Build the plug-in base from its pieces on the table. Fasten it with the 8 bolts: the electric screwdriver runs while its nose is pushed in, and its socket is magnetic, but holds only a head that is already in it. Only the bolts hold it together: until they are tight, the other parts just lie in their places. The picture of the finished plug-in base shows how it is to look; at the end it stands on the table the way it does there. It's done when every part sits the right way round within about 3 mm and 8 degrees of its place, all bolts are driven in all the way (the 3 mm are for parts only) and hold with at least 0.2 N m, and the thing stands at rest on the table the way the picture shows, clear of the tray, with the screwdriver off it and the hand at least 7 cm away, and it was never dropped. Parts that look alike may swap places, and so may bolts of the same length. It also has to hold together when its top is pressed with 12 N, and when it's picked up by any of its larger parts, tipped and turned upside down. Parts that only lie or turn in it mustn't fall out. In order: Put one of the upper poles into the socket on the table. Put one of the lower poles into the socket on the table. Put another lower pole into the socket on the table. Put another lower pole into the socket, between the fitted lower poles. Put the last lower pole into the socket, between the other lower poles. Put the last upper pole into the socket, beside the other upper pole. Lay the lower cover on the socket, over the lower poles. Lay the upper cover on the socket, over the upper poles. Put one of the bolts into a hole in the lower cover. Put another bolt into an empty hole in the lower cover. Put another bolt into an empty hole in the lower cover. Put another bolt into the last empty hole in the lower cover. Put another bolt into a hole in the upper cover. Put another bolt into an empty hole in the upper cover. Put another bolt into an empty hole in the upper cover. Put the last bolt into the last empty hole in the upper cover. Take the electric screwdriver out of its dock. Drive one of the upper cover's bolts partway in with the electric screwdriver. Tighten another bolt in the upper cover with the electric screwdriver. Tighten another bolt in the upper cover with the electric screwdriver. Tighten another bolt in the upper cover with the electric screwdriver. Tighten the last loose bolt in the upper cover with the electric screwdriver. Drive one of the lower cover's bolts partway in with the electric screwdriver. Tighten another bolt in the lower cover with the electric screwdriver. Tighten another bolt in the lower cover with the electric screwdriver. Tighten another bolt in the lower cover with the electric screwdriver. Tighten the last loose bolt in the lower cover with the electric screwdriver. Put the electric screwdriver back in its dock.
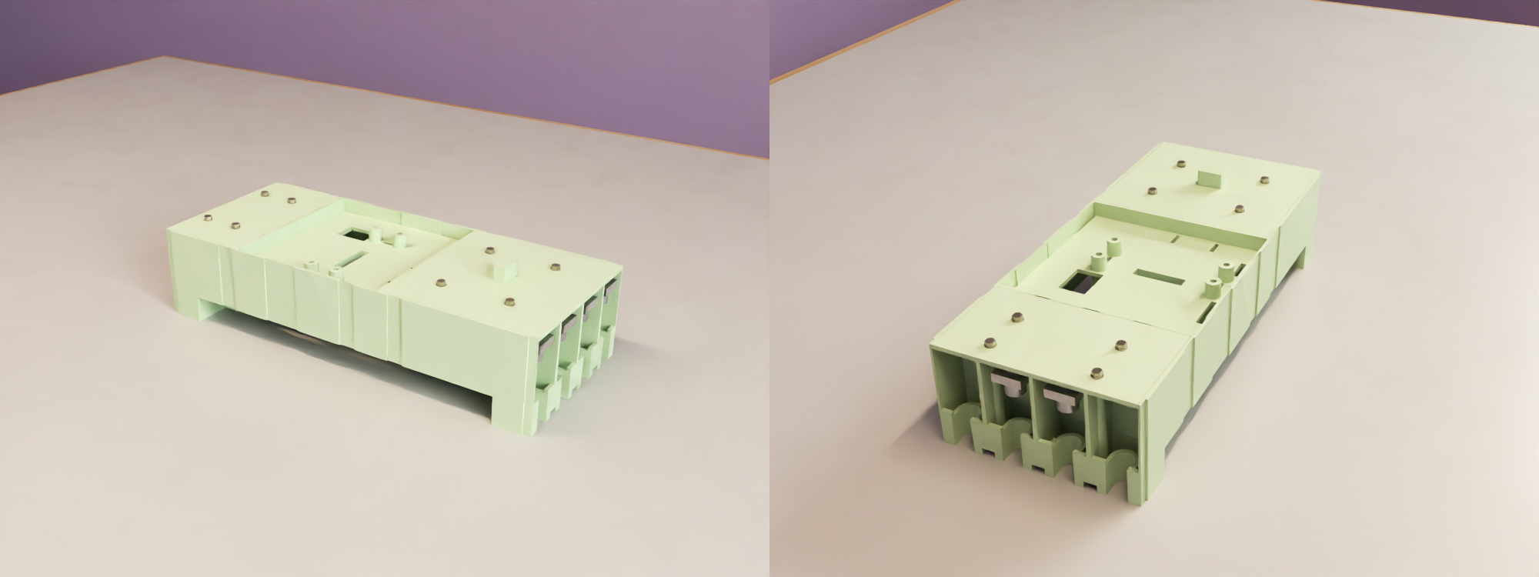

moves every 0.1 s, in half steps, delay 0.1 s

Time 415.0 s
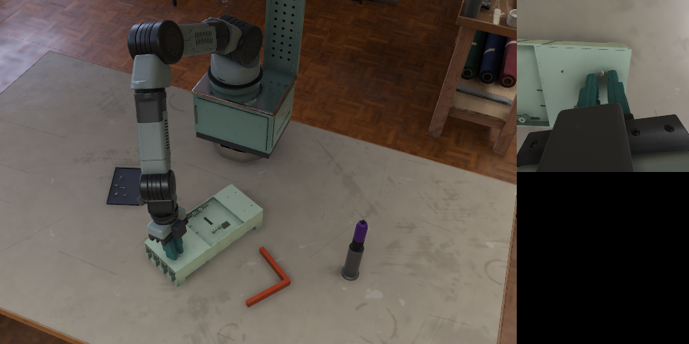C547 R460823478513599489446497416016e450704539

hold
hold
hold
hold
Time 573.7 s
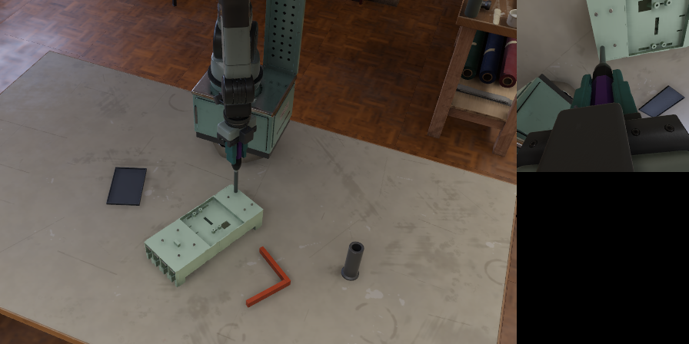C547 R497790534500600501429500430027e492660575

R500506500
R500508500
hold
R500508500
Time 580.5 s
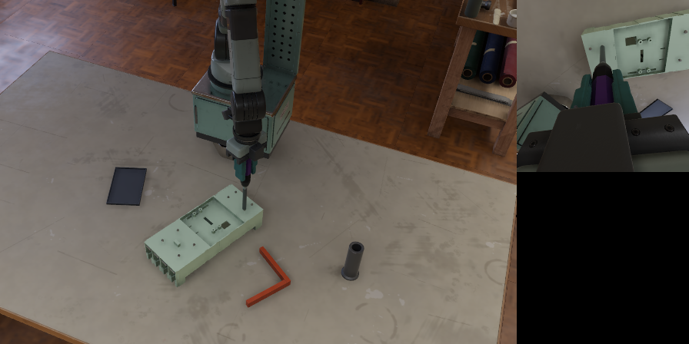C547 R503788517500600501429501430027e494664566

R500506500
R500508500
hold
R499506502
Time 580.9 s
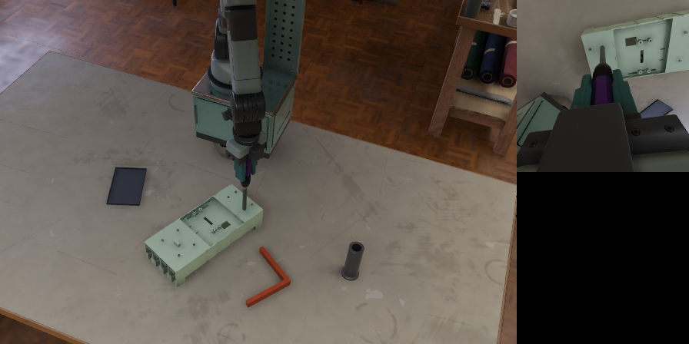C547 R503788517500600501429501430027e494665565

R501506503
R502506501
hold
hold
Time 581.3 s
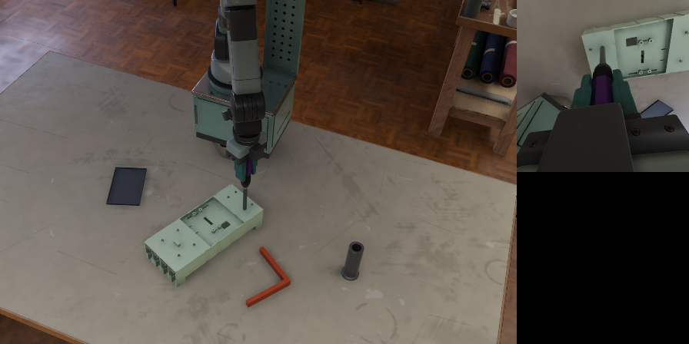C547 R503788517500600500429500430027e494665565

hold
hold
hold
hold
hold
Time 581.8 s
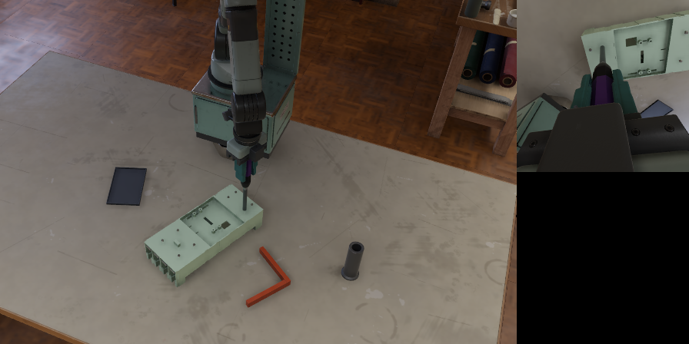C547 R503789517500600500429500430027e494665565

hold
R499506502
R501508503
R501510503
hold
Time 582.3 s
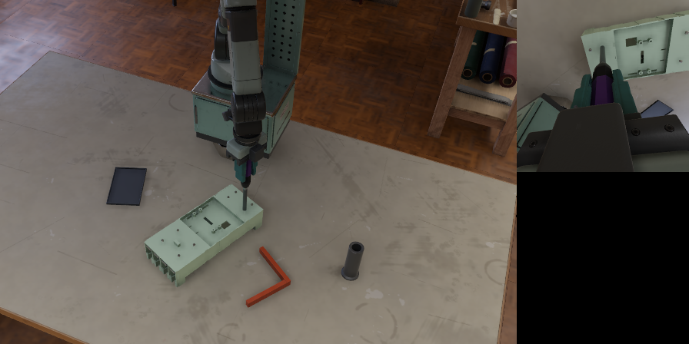C547 R503789517500600500429500430027e494665565

hold
hold
R500508500
hold
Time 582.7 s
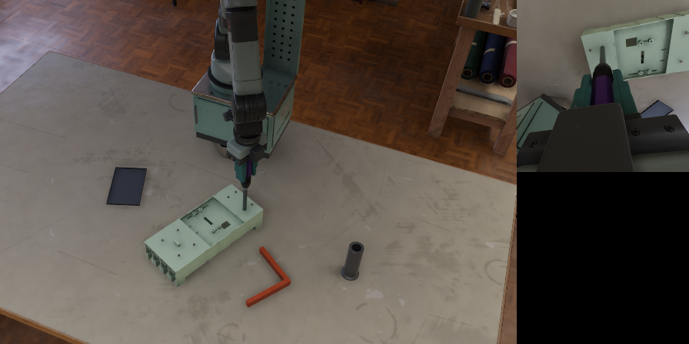C547 R504789517500600500429500430027e495665565

hold
hold
hold
hold
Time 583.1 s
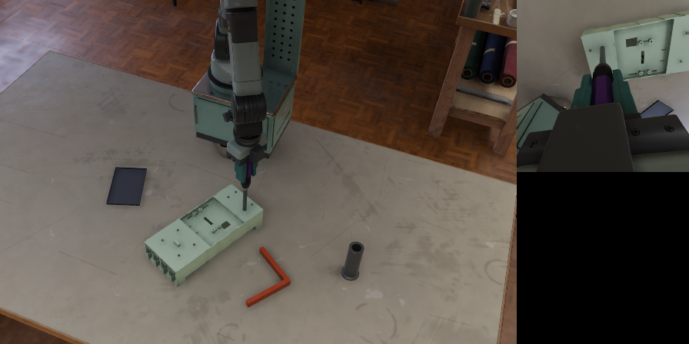C547 R504789517500600501429500430027e495665565

hold
hold
hold
R501506503
